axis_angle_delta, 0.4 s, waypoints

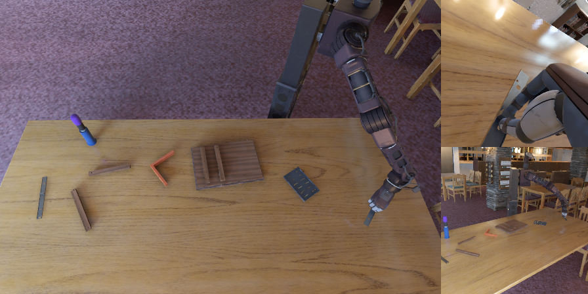R 466 -509 73, 0 0 -100, -16 -99 0, 0, tips 13 30 104, 13 48 106, 5 36 60, -8 34 53, -18 33 48. Base. Camera 67 -1174 1180, -24 47 -85, 87 49 2

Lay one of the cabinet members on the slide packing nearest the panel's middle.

rotation: -0.71 -0.67 0.21 0.3; thumb: 0.1 0.2 0.0; index: 0.0 -0.2 -0.1; middle: 0.0 0.0 0.0; ring: 0.0 0.0 0.0; little: 0.0 0.0 0.1
base: -0.3 -0.2 0.0
